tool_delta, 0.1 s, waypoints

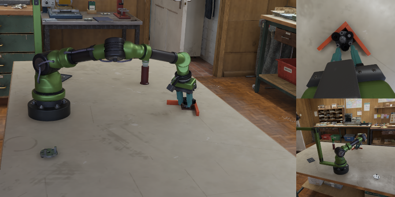R 190 595 1616, 16 94 30, 87 1 -50, 33. Camera 633, 2 34 94, 100 -5 0

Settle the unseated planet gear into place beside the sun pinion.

R506500486499499501500
